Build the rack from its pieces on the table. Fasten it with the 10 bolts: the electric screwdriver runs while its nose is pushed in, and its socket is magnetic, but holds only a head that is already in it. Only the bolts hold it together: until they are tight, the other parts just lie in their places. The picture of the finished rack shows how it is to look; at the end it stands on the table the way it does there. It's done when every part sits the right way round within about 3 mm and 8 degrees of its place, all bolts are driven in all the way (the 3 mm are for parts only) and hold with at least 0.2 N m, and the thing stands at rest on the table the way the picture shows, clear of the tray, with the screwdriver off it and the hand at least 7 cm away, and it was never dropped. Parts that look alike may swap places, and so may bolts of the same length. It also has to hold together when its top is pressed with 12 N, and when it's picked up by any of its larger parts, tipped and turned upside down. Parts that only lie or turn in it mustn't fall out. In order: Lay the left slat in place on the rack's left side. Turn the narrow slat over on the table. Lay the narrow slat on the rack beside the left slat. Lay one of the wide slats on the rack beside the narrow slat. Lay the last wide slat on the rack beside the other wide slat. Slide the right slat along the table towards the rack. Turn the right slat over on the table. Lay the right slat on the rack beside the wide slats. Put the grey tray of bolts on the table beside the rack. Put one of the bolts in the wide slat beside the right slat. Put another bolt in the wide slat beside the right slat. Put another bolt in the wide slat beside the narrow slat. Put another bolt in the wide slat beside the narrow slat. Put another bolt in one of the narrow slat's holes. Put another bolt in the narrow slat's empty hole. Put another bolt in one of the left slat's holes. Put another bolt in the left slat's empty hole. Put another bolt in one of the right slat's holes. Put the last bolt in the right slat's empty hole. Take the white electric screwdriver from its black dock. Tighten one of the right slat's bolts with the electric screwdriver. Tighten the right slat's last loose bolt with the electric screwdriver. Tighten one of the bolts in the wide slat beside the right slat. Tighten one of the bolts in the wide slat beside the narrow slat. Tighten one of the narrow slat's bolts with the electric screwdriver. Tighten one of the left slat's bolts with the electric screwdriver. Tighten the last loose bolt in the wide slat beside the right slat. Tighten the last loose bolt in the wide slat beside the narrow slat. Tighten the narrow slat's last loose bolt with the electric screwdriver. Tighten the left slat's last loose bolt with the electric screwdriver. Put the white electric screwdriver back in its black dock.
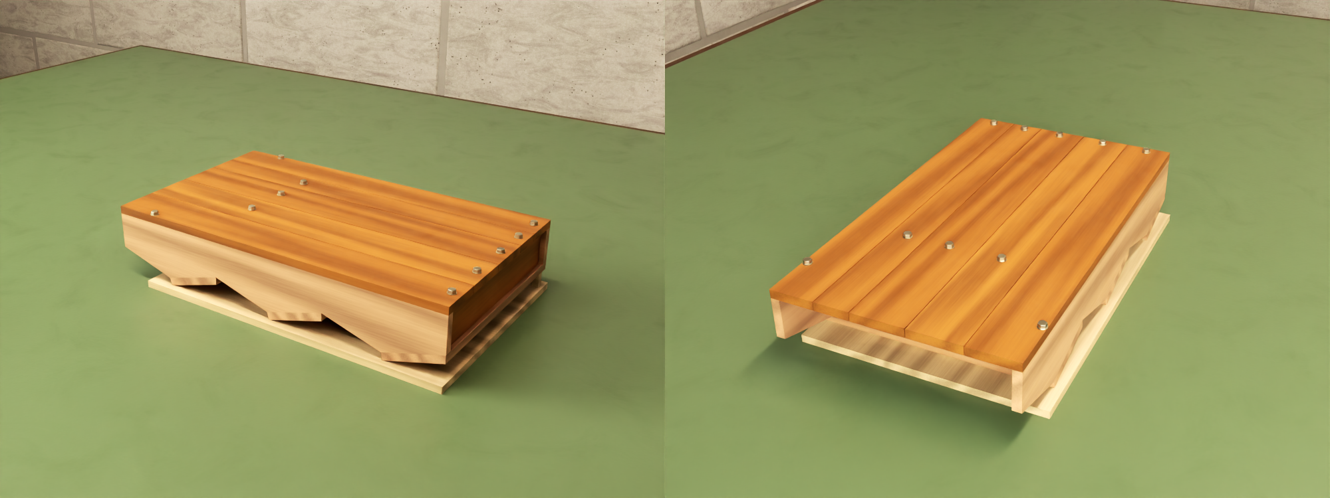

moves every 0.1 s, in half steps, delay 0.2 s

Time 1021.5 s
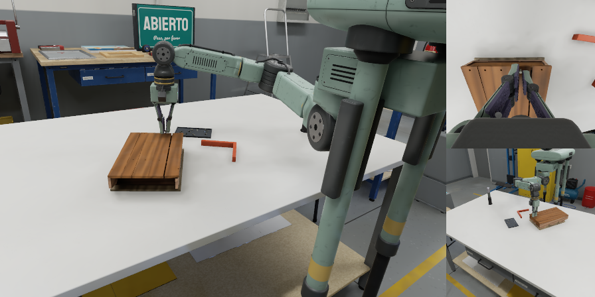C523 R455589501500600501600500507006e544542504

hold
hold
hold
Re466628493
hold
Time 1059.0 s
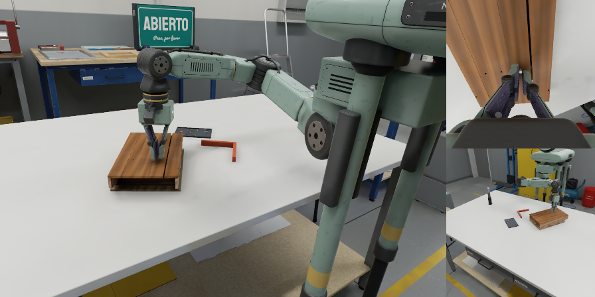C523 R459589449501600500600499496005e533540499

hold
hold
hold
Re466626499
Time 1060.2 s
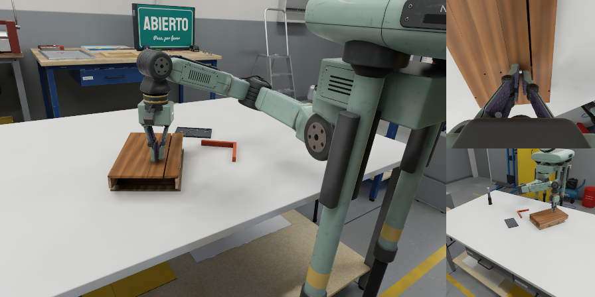C523 R459590449501600500600499496005e529556499

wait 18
R500500500500500500505
hold
hold
hold
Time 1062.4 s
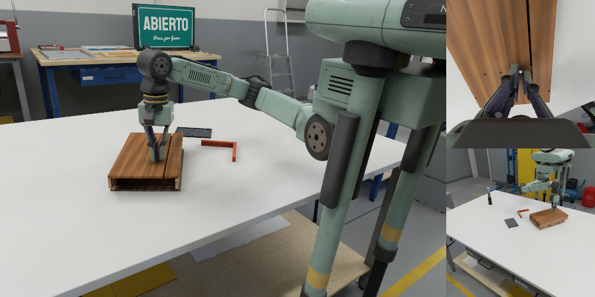C523 R459590449501600500600499496012e529556499

hold
R500488502e504480502
R501474508e512454503
R505472533500496500500e531438509
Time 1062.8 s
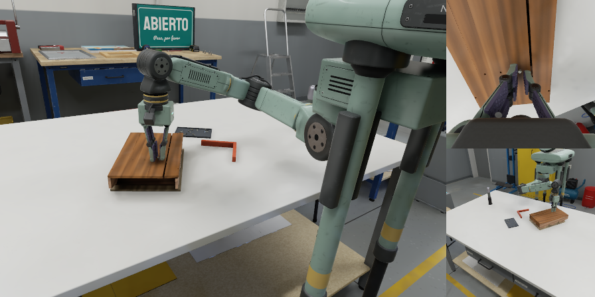C523 R459588449501600500600499496011e529554499

R509486561500490500500e551442514
R509490585500486500500e563444516
R512498597500482500500e565450514
R511502605500482500500e559470513
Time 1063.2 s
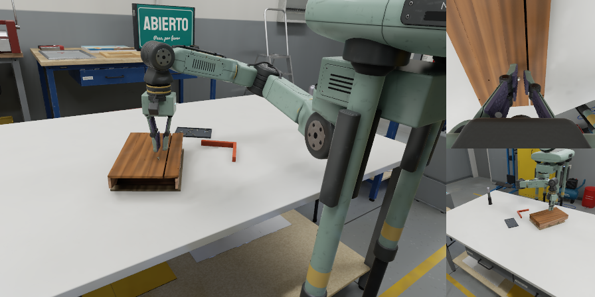C523 R460585460501600500600499502011e538542501

R513502608500482502500
R513506604500482500500
R513504602500482500500
R513504604502482500500e530508507
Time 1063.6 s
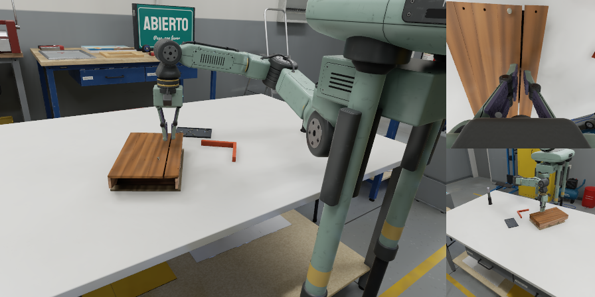C523 R463586483501600499599499515011e549540504

R515506604502482500500
R513508606502480500500
R513508608502480500500e514508503
R513508604502482500500
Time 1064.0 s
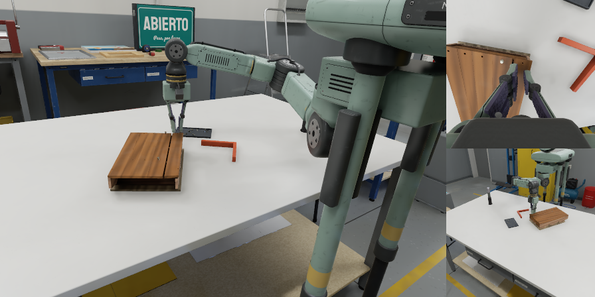C523 R466587505501600500596500529011e554543506

R513508606502482500500
R511510603500482500500
R511510601502482500500e488502499
R509518599502480502500
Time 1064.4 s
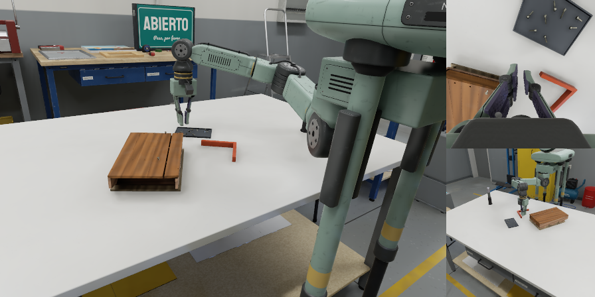C523 R469589527501600499591500541011e554545506

R508530593502480502500
R506548573502486500500
R502558546
R500556526502498500500e496522502
